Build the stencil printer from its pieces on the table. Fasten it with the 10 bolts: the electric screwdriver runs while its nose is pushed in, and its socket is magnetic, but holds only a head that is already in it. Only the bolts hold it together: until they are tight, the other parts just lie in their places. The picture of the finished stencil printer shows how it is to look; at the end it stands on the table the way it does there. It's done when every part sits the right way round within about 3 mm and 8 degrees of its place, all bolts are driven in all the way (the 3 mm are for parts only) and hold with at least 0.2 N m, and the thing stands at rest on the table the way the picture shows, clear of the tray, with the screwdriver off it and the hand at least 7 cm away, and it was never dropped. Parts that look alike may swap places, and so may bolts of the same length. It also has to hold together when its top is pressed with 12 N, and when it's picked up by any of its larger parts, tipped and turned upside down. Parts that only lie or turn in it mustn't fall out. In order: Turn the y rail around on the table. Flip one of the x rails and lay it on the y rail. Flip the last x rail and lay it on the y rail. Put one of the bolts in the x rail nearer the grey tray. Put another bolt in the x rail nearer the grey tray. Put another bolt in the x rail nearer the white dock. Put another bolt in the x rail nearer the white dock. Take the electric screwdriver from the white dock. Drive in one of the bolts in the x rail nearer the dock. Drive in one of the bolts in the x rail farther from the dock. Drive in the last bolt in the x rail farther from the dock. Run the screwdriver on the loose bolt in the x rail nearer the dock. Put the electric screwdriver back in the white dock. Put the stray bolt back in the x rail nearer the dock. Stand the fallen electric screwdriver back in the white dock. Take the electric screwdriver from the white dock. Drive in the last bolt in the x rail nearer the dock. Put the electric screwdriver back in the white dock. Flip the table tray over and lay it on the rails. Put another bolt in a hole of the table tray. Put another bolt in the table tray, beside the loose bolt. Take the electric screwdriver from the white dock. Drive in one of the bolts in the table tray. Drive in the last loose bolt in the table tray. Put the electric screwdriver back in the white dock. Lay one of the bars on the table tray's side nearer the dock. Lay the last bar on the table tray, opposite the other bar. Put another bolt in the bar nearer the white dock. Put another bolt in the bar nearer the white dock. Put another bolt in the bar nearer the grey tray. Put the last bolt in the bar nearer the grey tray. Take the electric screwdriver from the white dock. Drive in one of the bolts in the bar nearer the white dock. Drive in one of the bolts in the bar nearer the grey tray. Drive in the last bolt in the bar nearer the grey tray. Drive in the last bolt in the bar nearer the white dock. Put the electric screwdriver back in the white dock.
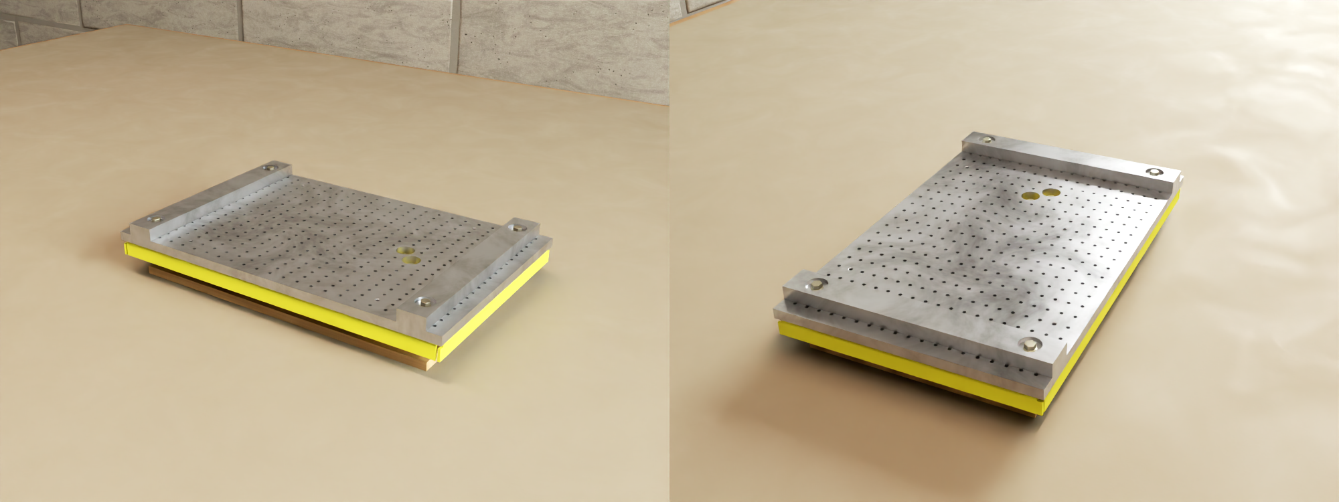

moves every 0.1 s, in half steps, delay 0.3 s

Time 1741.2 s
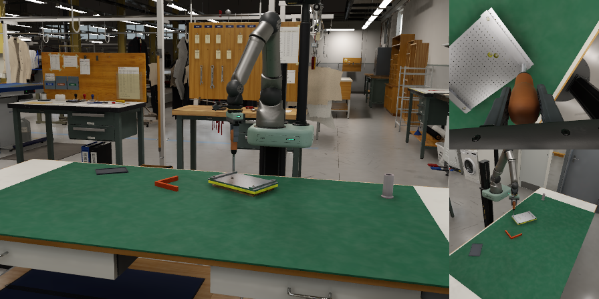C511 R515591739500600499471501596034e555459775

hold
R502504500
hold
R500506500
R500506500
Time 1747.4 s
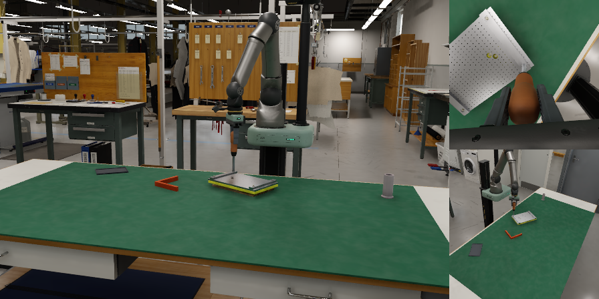C511 R515593739500600499471501596034e553460774

R500498500500496500500
R500500500500492500500
R500500500500492500500
R500500500500492500500
R500498500
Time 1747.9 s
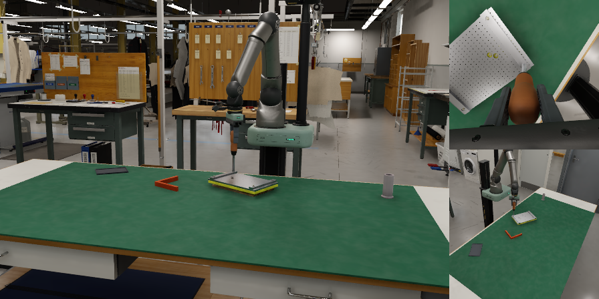C511 R515592739500600500470501595034e553459775

R500496500
R500494500
R500492500
hold
R502496500
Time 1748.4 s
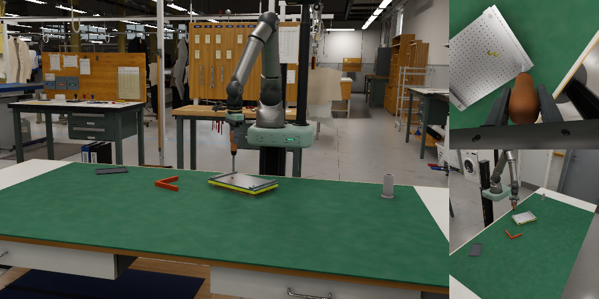C511 R515592739500600500465500594034e553459775

hold
hold
hold
hold
hold
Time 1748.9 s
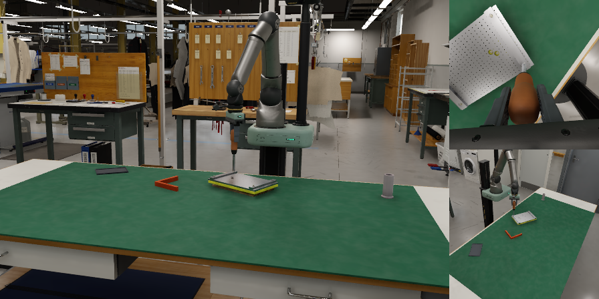C511 R516591739500600500465500594034e554459776

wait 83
R500496500
R500490500
R497482497
R489476487
R480476473500502500500
R466482459500504500500
R457488449500504500500
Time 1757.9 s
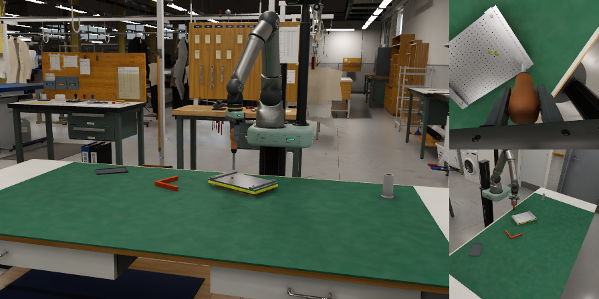C511 R515589738500600500465500594034e554458777

R449492439500506500500
R449492439498506500500
R453492446498504501500
R461494456500504502500
R473496467
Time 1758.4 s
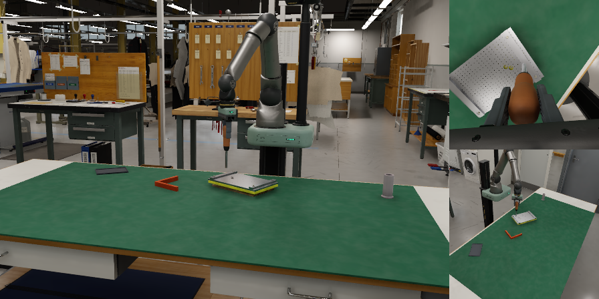C511 R505585726501600500468500595034e551462771

R484498482
R495498495
hold
hold
hold
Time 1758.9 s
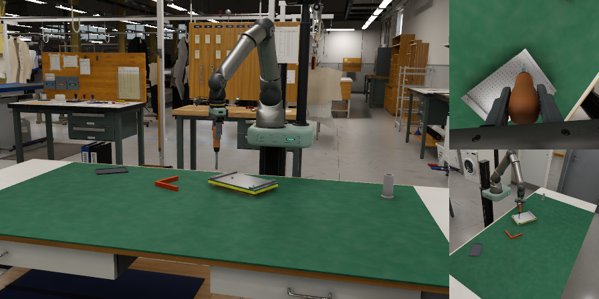C511 R496584715500600500471500596034e547467763

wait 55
R498500500
R496506499
R494514499
R492522498
R492524498
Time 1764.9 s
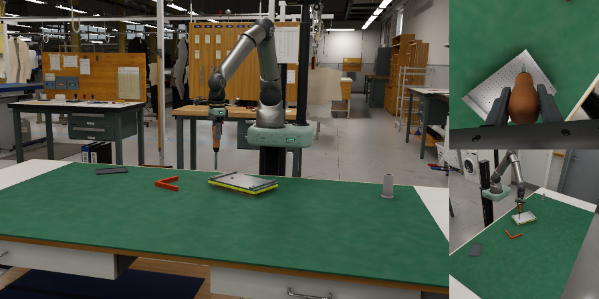C511 R496584715500600499471501596034e547467763

R495520497e495514485
R496512499
R498506500
R498502500
R500502500
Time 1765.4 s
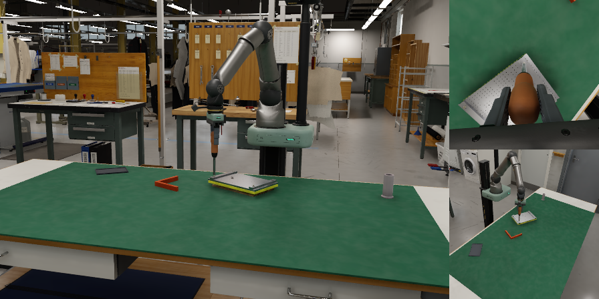C511 R494590714500600499471501596034e544470760

R500504500
hold
R500502500
hold
hold
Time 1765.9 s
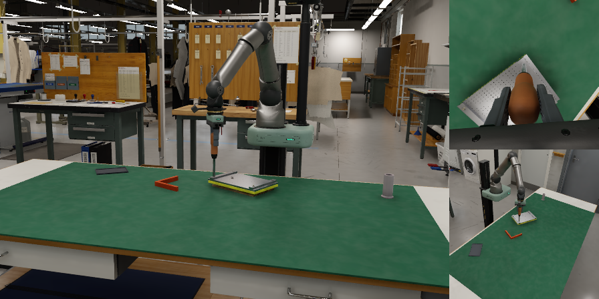C511 R494591714500600500471500596034e544471759

R500504500
hold
R502506500
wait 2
R500506500
hold
R500506500
hold
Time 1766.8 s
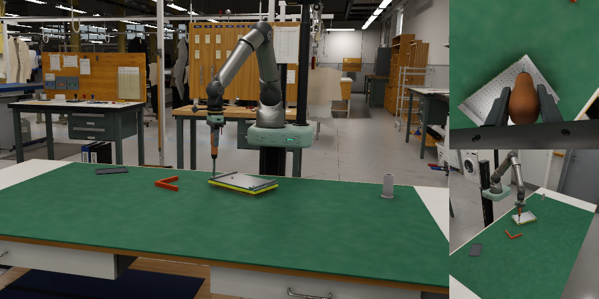C511 R494591714500600499471500596034e544471759

R500508500
hold
hold
hold
R500508500
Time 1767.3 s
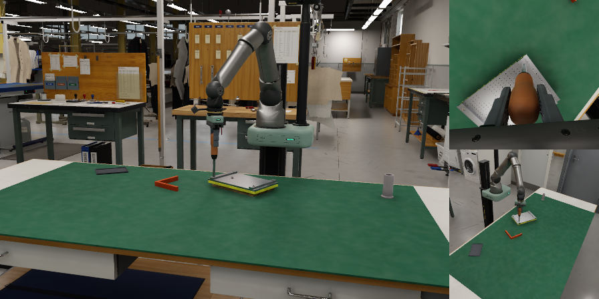C511 R494591714500600499471500596034e544471759

hold
R500508500
hold
R500508500
hold
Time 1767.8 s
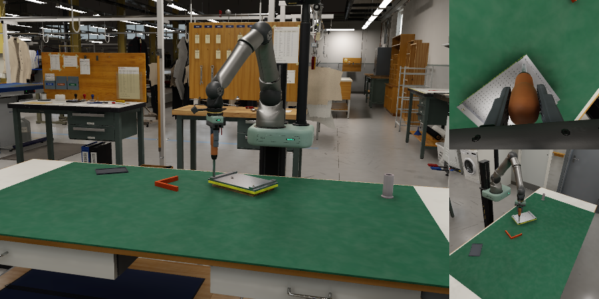C511 R494592714500600500471500596034e544471758

R500508500
hold
R500510500
R498510500
hold
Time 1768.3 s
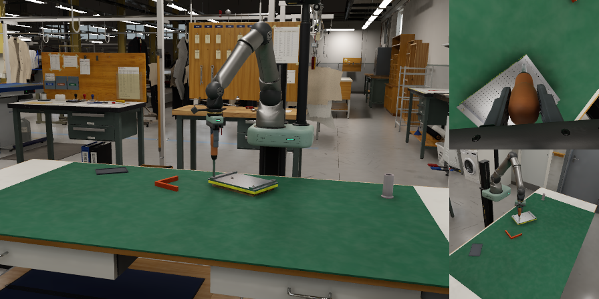C511 R494592714500600500471501596034e543471758

hold
hold
R500510498
hold
hold
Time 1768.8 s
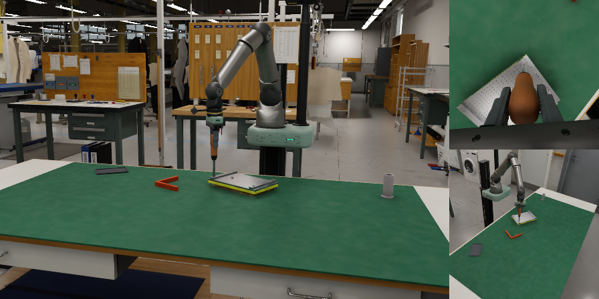C511 R494592714501600500471501596034e543472758

R500508500
R502510500
hold
hold
R500510500
